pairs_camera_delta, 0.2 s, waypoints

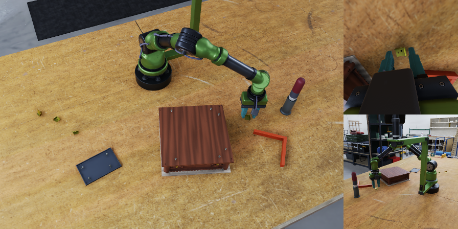R 323 -2 1314, -1 58 81, 100 1 0, 34. Camera 1097, 1 -58 -81

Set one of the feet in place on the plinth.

position x=+0 y=+4 z=+6
